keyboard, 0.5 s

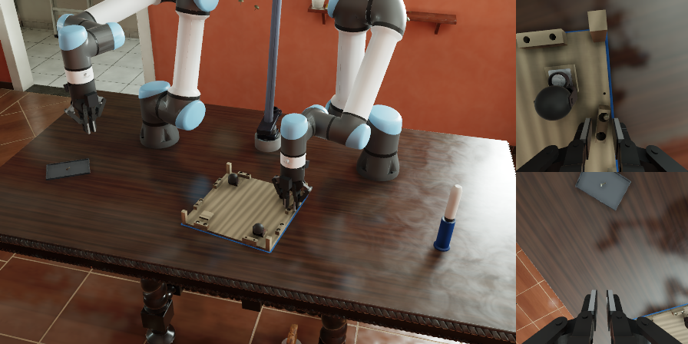R -508 799 1431, 0 100 0, 70 0 72, 11. L 111 1030 1354, 1 100 0, 86 -1 -51, 25. Camera 1075, 0 56 83, 100 -1 0

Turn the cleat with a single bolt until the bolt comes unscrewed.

L> d1 f4
